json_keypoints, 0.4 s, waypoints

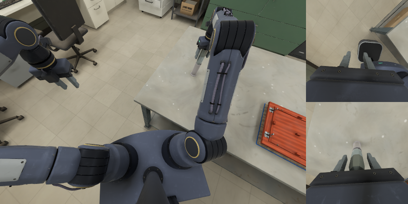R 570 -407 169, 2 0 -100, -2 -100 0, 62. L 373 290 282, 0 0 -100, 0 -100 0, 39. Base. Camera 36 -10 688, 45 -7 -89, -16 -99 0
{"right": {"points": [567.6, -407.2, 289.1, 570.3, -365.6, 169.3, 568.9, -447.7, 169.0]}, "left": {"points": [373.6, 290.0, 401.7, 373.1, 260.7, 281.6, 373.0, 320.0, 281.8]}, "base": [0.0, 0.0, 0.000]}

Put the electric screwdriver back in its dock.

{"right": {"points": [568.8, -406.8, 339.1, 570.2, -365.6, 219.2, 568.9, -447.7, 219.1]}, "left": {"points": [373.5, 290.0, 401.8, 373.1, 260.6, 281.7, 373.0, 319.9, 281.8]}, "base": [-0.1, 0.1, 0.000]}
